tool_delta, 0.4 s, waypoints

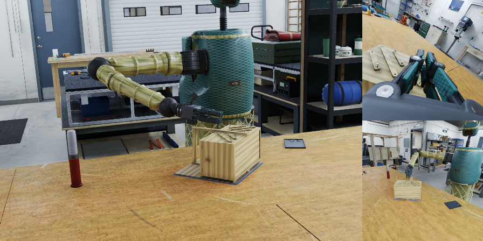R 131 399 1758, 88 13 -46, -45 -11 -89, 6. Base. Camera 626, -1 22 97, 100 5 0

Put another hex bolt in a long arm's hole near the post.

R498501501500500500494 B500500500
